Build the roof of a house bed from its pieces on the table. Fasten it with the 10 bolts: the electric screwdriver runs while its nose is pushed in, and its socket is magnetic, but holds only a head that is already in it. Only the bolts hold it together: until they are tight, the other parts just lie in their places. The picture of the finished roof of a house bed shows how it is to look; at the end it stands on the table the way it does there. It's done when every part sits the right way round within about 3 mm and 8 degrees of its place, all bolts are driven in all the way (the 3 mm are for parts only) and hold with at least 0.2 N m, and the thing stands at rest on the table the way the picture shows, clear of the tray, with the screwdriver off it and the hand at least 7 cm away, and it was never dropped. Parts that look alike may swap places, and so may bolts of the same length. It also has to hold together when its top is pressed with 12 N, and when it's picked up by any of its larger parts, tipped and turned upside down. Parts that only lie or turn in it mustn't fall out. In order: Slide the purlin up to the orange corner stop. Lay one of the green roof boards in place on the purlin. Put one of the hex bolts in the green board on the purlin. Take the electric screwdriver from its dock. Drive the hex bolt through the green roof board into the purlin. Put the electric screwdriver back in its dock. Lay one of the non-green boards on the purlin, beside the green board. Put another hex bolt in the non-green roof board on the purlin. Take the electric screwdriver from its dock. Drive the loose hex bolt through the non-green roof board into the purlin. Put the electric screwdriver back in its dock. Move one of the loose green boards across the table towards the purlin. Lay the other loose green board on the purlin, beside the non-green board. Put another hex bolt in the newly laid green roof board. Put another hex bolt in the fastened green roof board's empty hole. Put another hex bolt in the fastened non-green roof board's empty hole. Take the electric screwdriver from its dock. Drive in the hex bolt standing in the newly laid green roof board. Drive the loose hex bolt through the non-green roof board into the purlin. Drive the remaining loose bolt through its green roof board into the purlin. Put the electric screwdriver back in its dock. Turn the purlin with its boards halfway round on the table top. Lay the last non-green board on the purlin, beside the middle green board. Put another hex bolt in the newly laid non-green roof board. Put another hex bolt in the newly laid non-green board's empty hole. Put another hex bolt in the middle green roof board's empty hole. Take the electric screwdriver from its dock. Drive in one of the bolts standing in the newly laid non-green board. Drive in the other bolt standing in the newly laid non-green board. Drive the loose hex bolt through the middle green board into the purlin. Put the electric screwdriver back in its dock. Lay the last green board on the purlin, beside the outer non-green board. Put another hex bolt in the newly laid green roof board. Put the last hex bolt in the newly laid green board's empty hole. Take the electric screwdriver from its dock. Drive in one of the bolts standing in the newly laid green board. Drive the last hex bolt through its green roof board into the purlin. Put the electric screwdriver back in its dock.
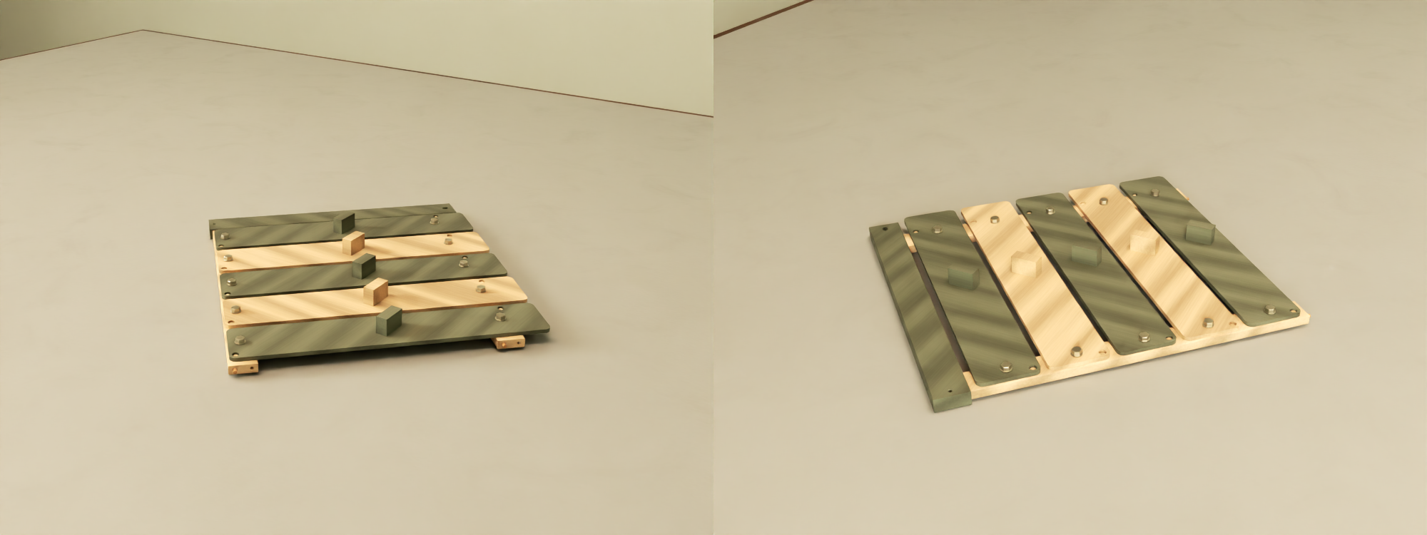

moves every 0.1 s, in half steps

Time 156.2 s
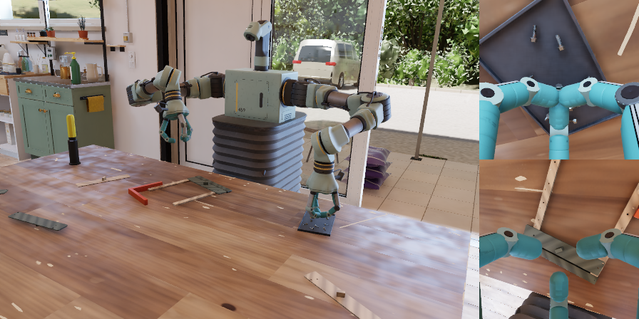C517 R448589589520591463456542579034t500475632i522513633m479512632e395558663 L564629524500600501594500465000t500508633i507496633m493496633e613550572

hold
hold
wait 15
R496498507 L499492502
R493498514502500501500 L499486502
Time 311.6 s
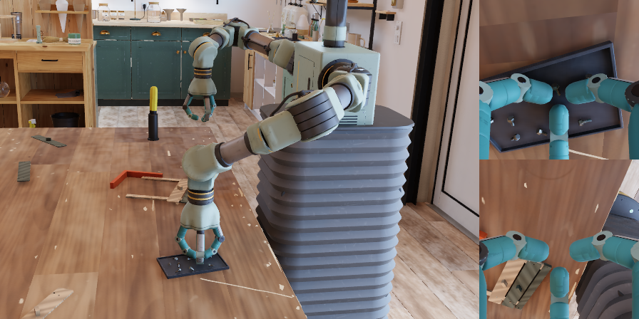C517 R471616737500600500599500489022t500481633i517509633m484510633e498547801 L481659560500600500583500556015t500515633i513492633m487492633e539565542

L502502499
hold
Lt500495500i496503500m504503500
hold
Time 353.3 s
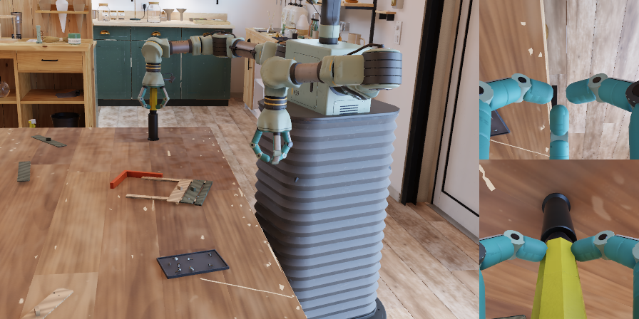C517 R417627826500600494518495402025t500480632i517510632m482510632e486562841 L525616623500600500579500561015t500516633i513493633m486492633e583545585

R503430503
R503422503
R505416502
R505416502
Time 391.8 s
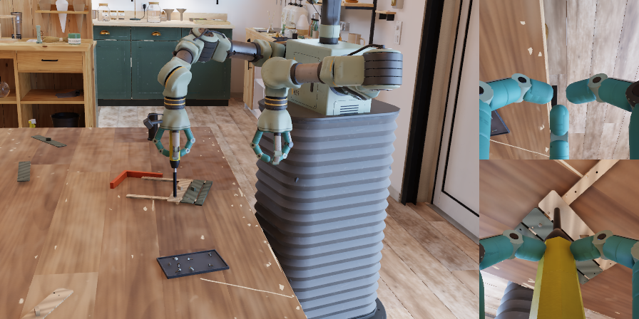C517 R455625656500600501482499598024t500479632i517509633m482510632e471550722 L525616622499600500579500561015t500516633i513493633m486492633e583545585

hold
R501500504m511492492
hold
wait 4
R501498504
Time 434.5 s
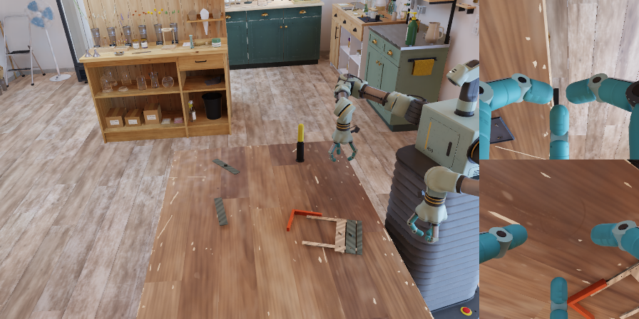C531 R608736640500600500502500400064t500460642i535520642m465520641e627672707 L648736500499600500588500548015t500516633i513493633m486492633e700665453

B493463492
R502498503 B492458490
B491453489
B490447488
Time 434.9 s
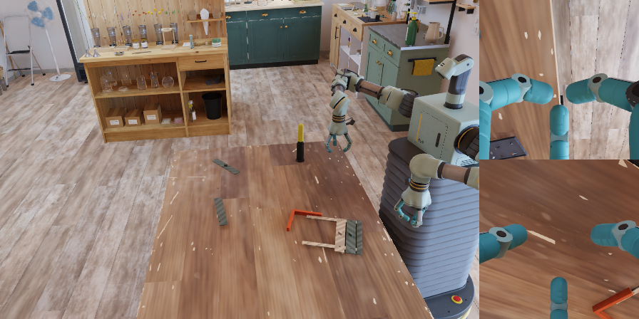C531 R608735662501600500499500400064t500460642i535520642m465520641e628672727 L644736522499600500589500546015t500516633i513493633m486492633e694665471

B489442487
B489439486
B488436485
B487432484
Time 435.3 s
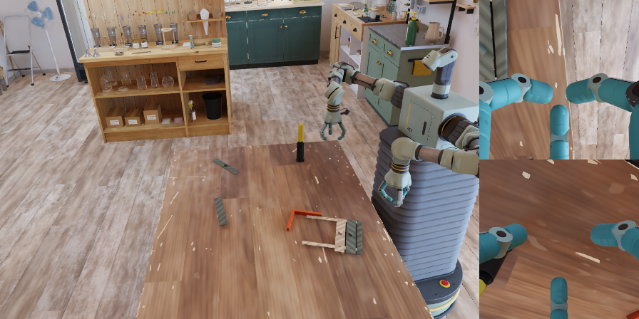C531 R609736694501600500494500400064t500460642i535520642m465520641e631672756 L638736552500600500591500542015t500516633i513493633m486492633e687665498

B486430484
B486429484
B486428484
B487428483
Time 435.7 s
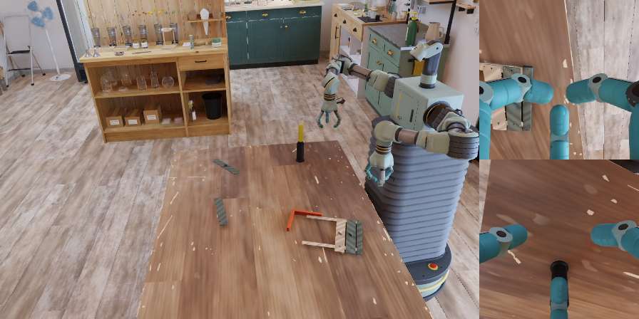C531 R611736730501600500490500401064t500460642i535520642m465520641e637672791 L634735587499600500593501537015t500516633i513493633m486492633e680665531

B487428483
B487429484
B487431485
B487434485
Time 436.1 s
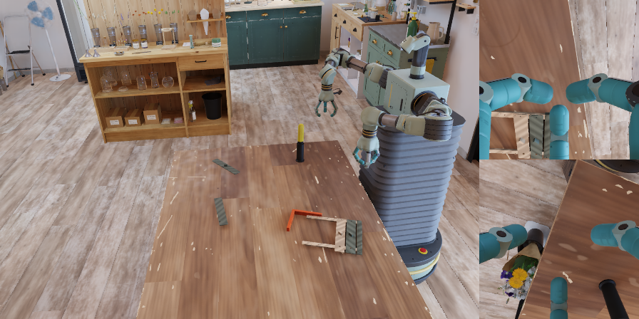C531 R615736766501600500485500401064t500460642i535520642m465520641e644672826 L631735622500600500594500533015t500516633i513493633m486492633e674665563

B487437485
B488440486
B490444487
B491449489
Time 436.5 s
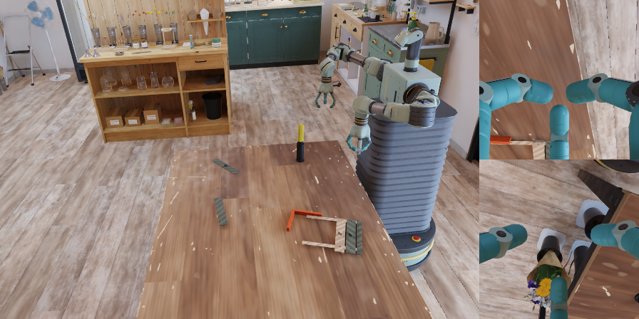C531 R620736796500600500481500402064t500460642i535520642m465520641e651672855 L630735651499600500596501529015t500516633i513493633m486492633e671665592

B492454490
B492460491
B493466492
B495472493
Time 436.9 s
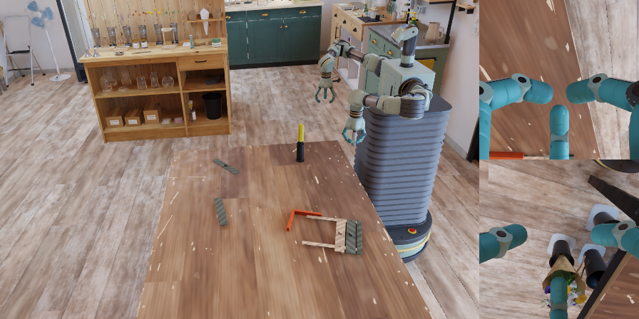C531 R624736815501600500478500402064t500460642i535520642m465520641e657672874 L630735670499600500596501527015t500516633i513493633m486492633e669665611

B497478495
B497485497
B498492498
B499497501
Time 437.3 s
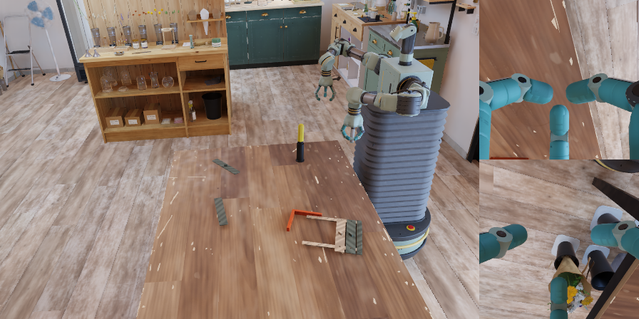C531 R625736821501600500478500403064t500460642i535520642m465520641e659672882 L630735676500600500597501526015t500516633i513493633m486492633e669665618

B499495506
B498490513
B497483519
B495477526
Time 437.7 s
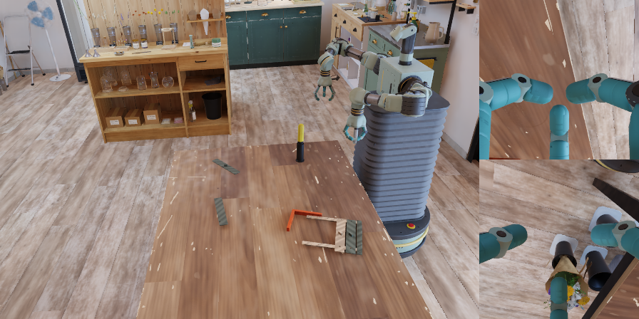C531 R624735821501600500481501402064t500460642i535520642m465520641e656672884 L633736676500600501596500529015t500516633i513493633m486492633e674665621

B494471533
B493466539
B492461544
B491456550
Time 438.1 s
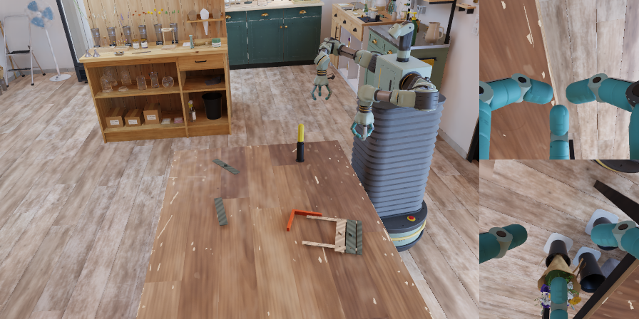C531 R618735825500600500494500400064t500460642i535520642m465520641e643672890 L646736683499600500591500541015t500516633i513493633m486492633e691665631

B491451556
B491446561
B490442565
B489439569
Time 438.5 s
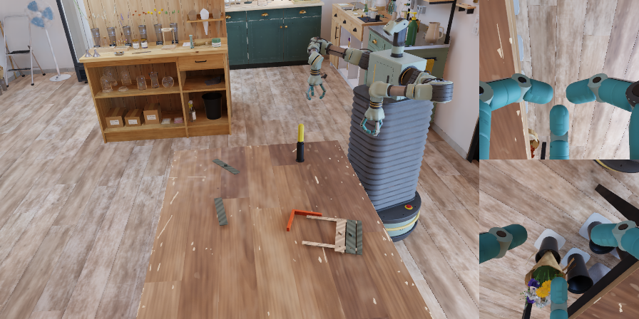C531 R610735828500600500510500400064t500460642i535520642m465520641e622672898 L661736692499600500583500555015t500516633i513493633m486492633e715665651

B489436573
B489433576
B489430578
B488428580
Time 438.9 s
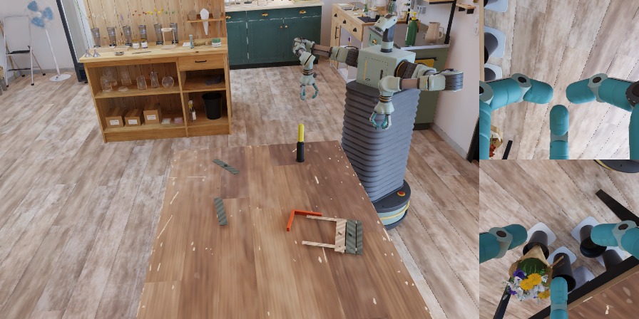C531 R596735831500600500534500406064t500460642i535520642m465520641e595672901 L680736712499600500567501574015t500516633i513493633m486492633e740665681

B488427582
B488426584
B489426584
B489426583
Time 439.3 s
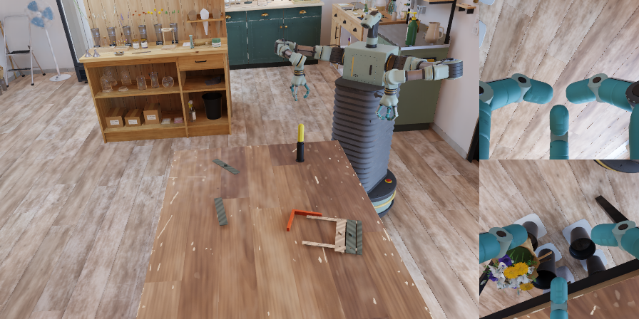C531 R585735831500600500554500416064t500460642i535520642m465520641e564672897 L692735733499600500549501587015t500516633i513493633m486492633e759665720

B488426583
B488427582
B489429580
B489431577
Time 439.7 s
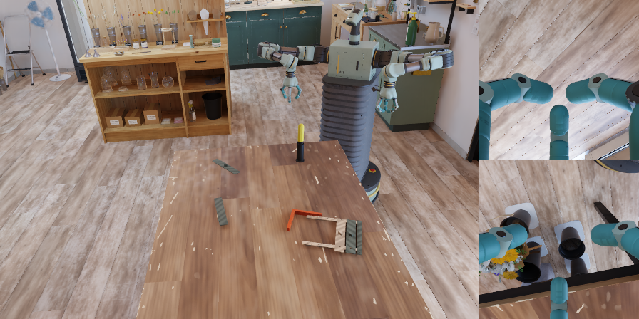C531 R570736826500600500575500434064t500460642i535520642m465520641e536672887 L700735761500600499524501597015t500516633i513493633m486492633e768665762

B489434575
B489437572
B490440568
B490444563
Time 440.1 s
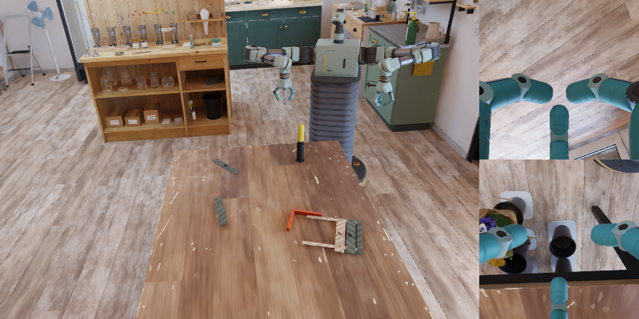C531 R560736820500600501587500451064t500460642i535520642m465520641e513672872 L700735784500600499503501600015t500516633i513493633m486492633e767665800

B491448559
B491453554
B492458548
B493463542
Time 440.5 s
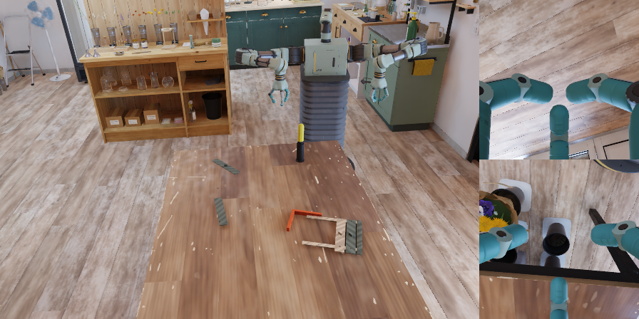C531 R554736815500600501594500465064t500460642i535520642m465520641e499672858 L698735800500600499487501599015t500516633i513493633m486492633e761665828

B493467537
B494473531
B496479524
B497485517
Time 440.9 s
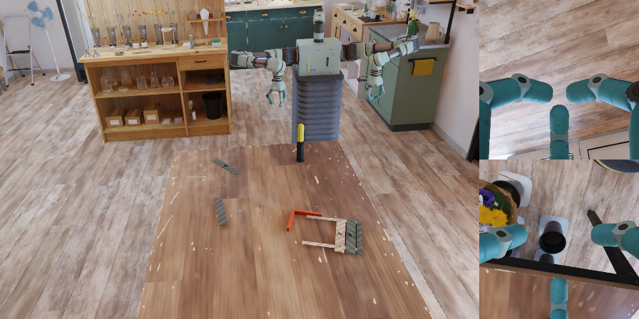C531 R550736811500600501596500473064t500460642i535520642m465520641e492672848 L695735809500600499479501598015t500516633i513493633m486492633e756665844

B498491510
hold
B500497500
B500493500
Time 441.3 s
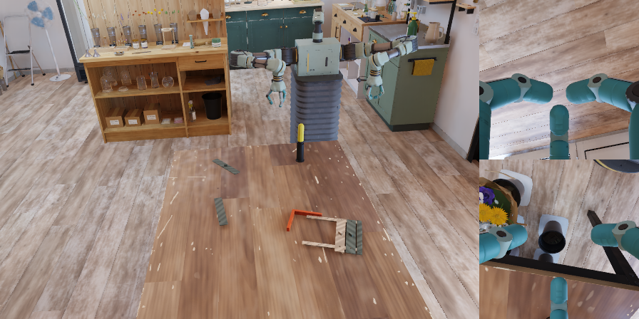C531 R550735810500600501597500474064t500460642i535520642m465520641e490672847 L695736810500600499478500597015t500516633i513493633m486492633e754665847

B500487500
B500481500
B500476500
B500471500
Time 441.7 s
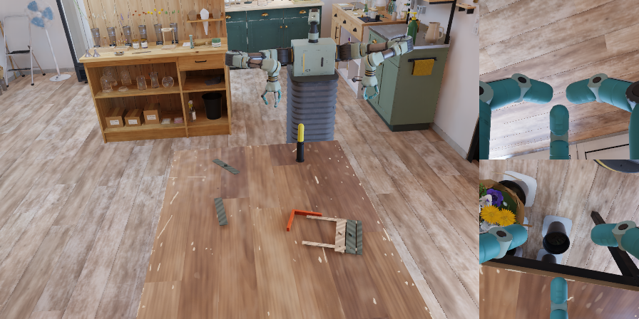C531 R541736811500600501597500474064t500460642i535520642m465520641e482672847 L686735810500600499478501598015t500516633i513493633m486492633e746665847

B500467500
B500462500
B500458500
B500454500
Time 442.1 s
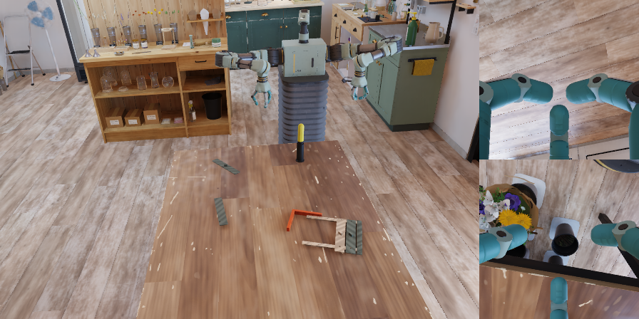C531 R525735810500600501597500474064t500460642i535520642m465520641e467672847 L670736810500600499478500597015t500516633i513493633m486492633e731665847

B500450500
B500445500
B500442501
B500439501
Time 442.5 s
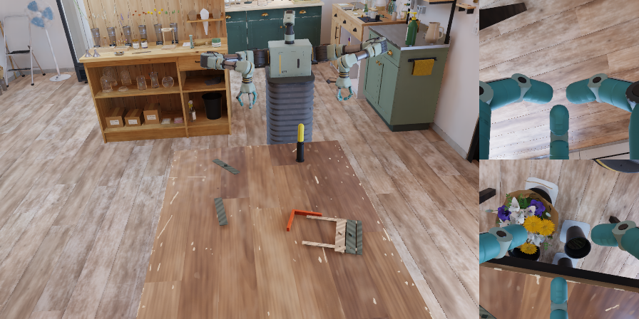C531 R501736810500600501597500474064t500460642i535520642m465520641e444672847 L646736810500600499478500597015t500516633i513493633m486492633e708665847

B500436500
B500433500
B500431500
B500430500
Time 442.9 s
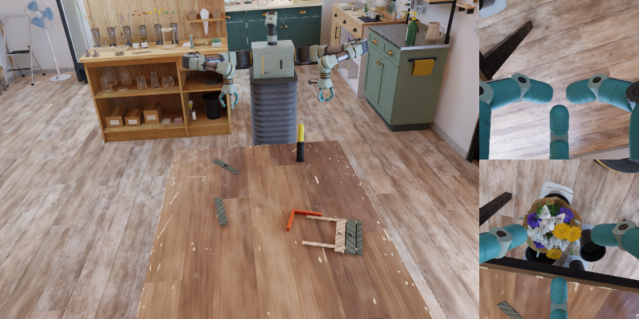C531 R472736810500600501597500474064t500460642i535520642m465520641e416672847 L617736810500600499478500597015t500516633i513493633m486492633e679665847

B500429500
B500427500
B500426500
B500426500
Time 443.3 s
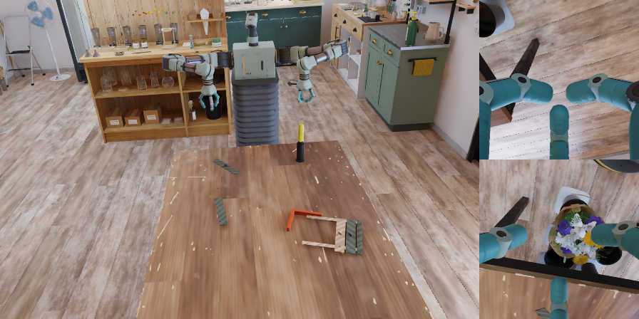C531 R441736810500600501597500474064t500460642i535520642m465520641e385672847 L586736810500600499478500597015t500516633i513493633m486492633e648665847

B500426501
B500426501
B500427500
B500429500
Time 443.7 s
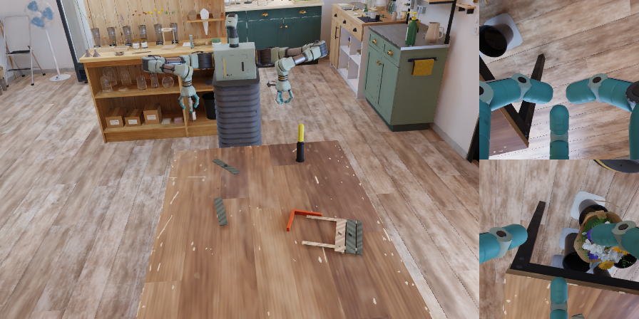C531 R409736810500600501597500474064t500460642i535520642m465520641e353672846 L554735811500600499477501597015t500516633i513493633m486492633e617665847

B500430500
B500432500
B500434500
B500437500
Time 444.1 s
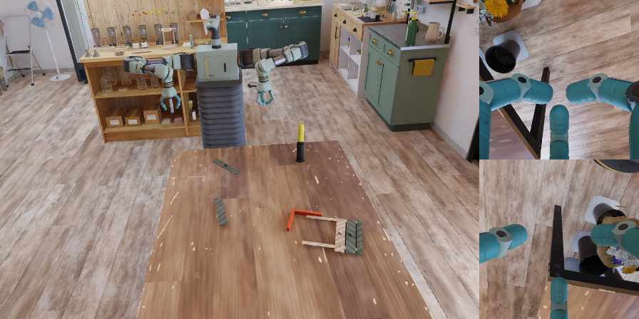C531 R380736810500600501597500474064t500460642i535520642m465520641e324672846 L525735811500600499477501597015t500516633i513493633m486492633e588665847

B500440501
B500443501
B500447500
B500451500
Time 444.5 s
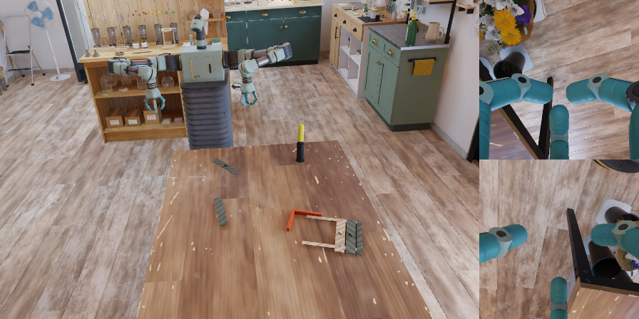C531 R356736810500600501597500475064t500460642i535520642m465520641e299672846 L501735811500600499477501597015t500516633i513493633m486492633e563665847

B500454500
B500458500
B500463500
B500468500
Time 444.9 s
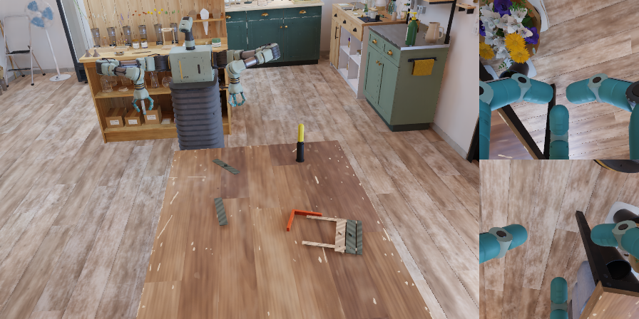C531 R341736810500600501597500475064t500460642i535520642m465520641e281672846 L486735811500600499477501597015t500516633i513493633m486492633e545665847

B500473500
B500478500
B500483500
B500489500
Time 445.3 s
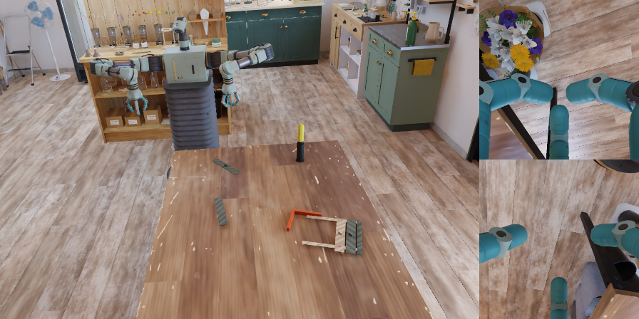C531 R330736810500600501597500475064t500460642i535520642m465520641e271672846 L475735810500600499477501597015t500516633i513493633m486492633e535665847

B500494500
B500497501
B501495506
B502490512
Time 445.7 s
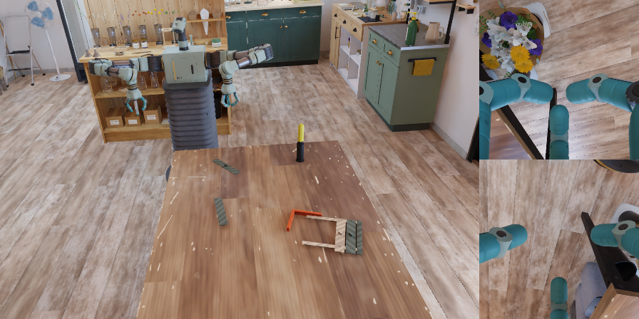C531 R330735809500600500597500476064t500460642i535520642m465520641e269672845 L475736811500600499476501597015t500516633i513493633m486492633e533665848

B504484518
B506478525
B507473531
B509468537
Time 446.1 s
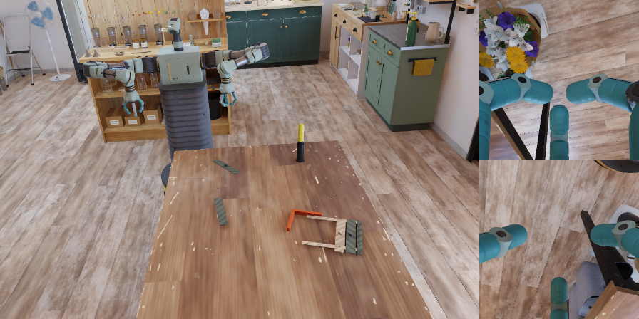C531 R327736801500600501599500483064t500460642i535520642m465520641e265672834 L472736814500600499469500595015t500516633i513493633m486492633e527665855

B510463543
B512457549
B513453555
B515449560
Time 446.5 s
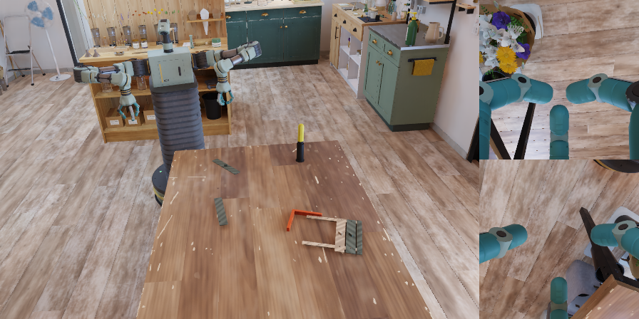C531 R325735787500600500600500496064t500460642i535520642m465520641e258672809 L467736820500600499457501590015t500516633i513493633m486492633e515665868

B516445564
B517441567
B518439571
B520436575
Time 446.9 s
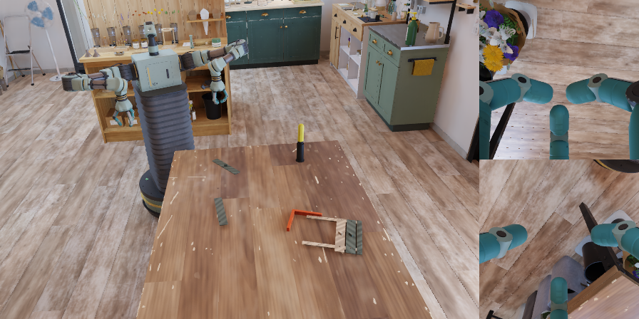C531 R325736766500600500599500516064t500460642i535520642m465520641e255672774 L457735826500600499440501580015t500516633i513493633m486492633e496665883

B521433578
B521431580
B522430581
B522429583
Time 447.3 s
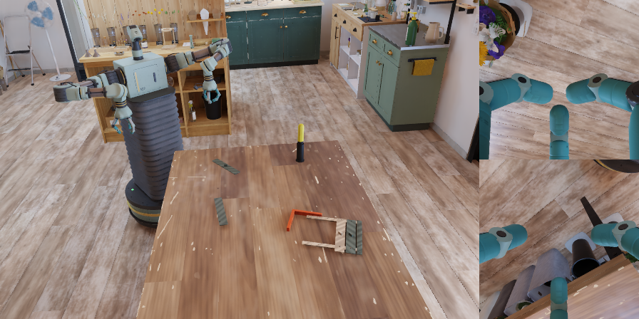C531 R331736738500600500591500542064t500460642i535520642m465520641e261672733 L443735831500600499421501561015t500516633i513493633m486492633e469665895

B522429584
B522429584
B523429583
B522429582
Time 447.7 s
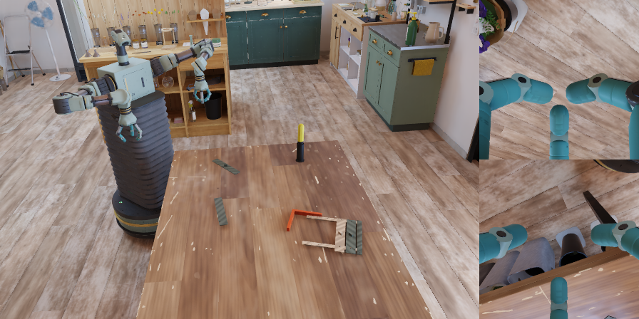C531 R342736718500600500580500561064t500460642i535520642m465520641e277672692 L431735832500600499409501542015t500516633i513493633m486492633e438665901

B521430581
B521432579
B520435576
B519437573
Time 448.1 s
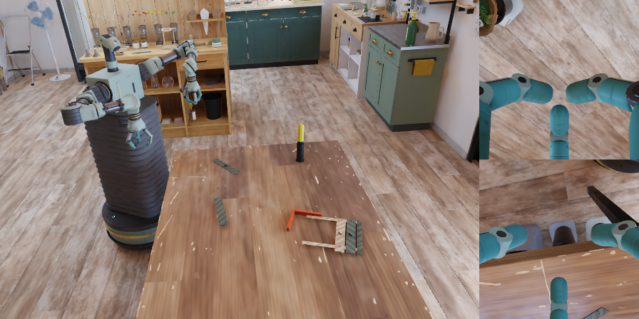C531 R361736696500600500561500579064t500460642i535520642m465520641e301672658 L417735830501600500401501517015t500516633i513493633m486492633e409665899

B518440570
B517443566
B516447562
B514451557
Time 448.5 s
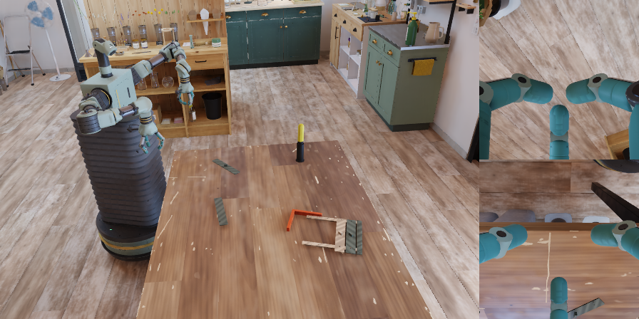C531 R378736684499600500544500590064t500460642i535520642m465520641e327672635 L407735826501600500400501497015t500516633i513493633m486492633e385665892

B512455552
B511460546
B510465541
B508470535
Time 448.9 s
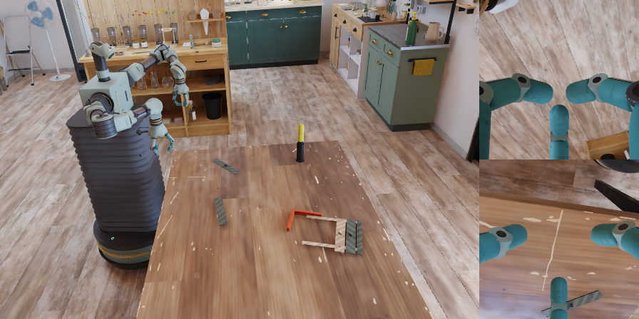C531 R391736678499600500532500595064t500460642i535520642m465520641e349672621 L400735822501600500401501484015t500516633i513493633m486492633e369665885

B506475529
B505481522
B504486515
B502492509
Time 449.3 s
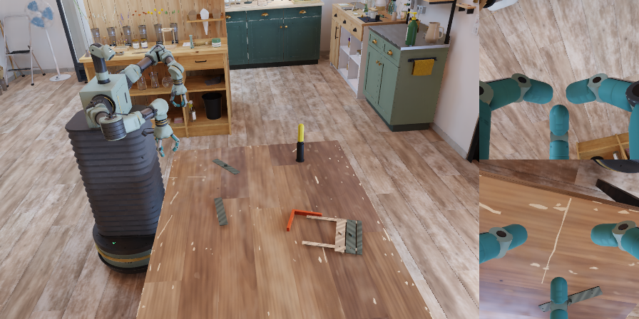C531 R396736675499600500527500596064t500460642i535520642m465520641e360672616 L398735820501600500402501479015t500516633i513493633m486492633e362665880

hold
hold
hold
hold
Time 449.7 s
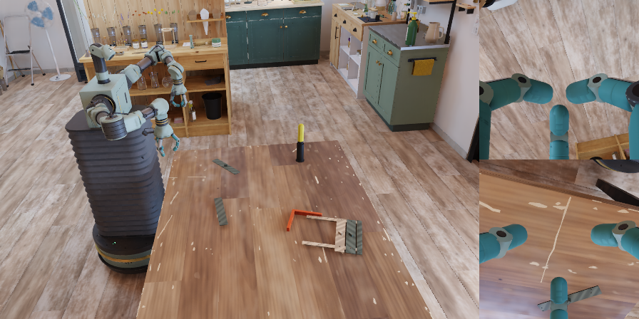C531 R397735676500600500526500597064t500460642i535520642m465520641e361672616 L397735821501600500402501478015t500516633i513493633m486492633e361665879

hold
hold
hold
hold
hold
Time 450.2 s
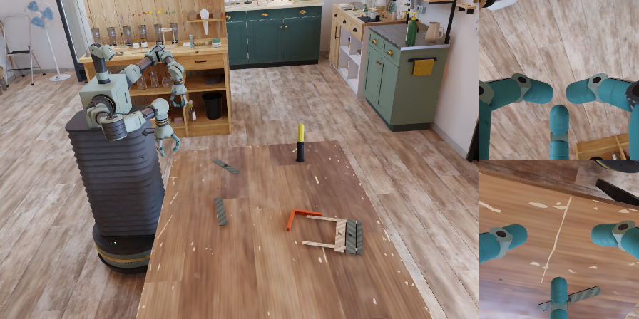C531 R397736676499600500526500597064t500460642i535520642m465520641e361672616 L398736821501600500402500478015t500516633i513493633m486492633e361665879

hold
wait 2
B500499500
B501491500
B503478501
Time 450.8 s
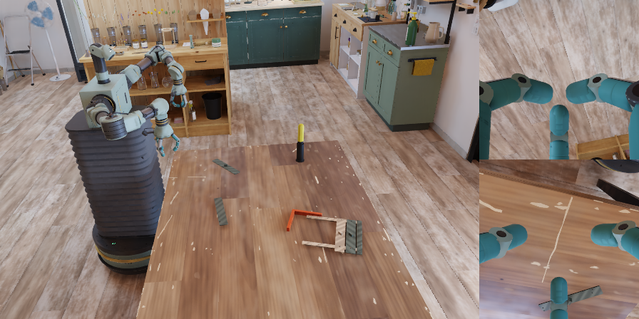C531 R397735675500600499526501597064t500460642i535520642m465520641e361672614 L398736820501600499402500478015t500516633i513493633m486492633e361665878

B504463503
B505451503
B506445503
B506446503
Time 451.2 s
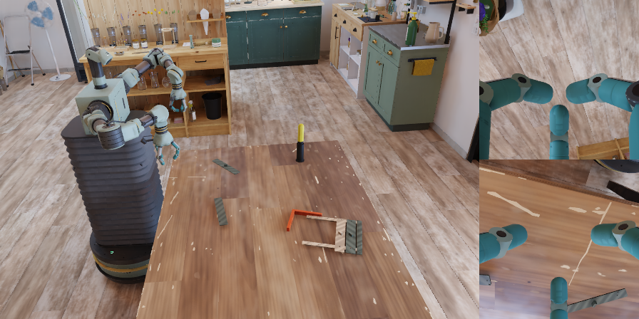C531 R400736656499600500526500597064t500460642i535520642m465520641e363672595 L399735801501600500403501477015t500516633i513493633m486492633e363665859

B505453502
B504465502
B503481501
B503491501
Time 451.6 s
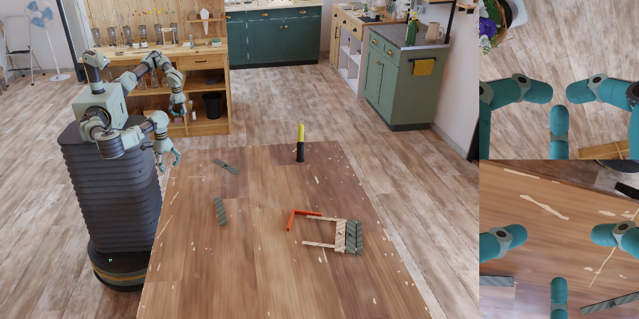C531 R402736640499600501525500597064t500460642i535520642m465520641e367672581 L401735785501600500403501477015t500516633i513493633m486492633e363665845

B506487501
B512474502
B518461503
B522452504
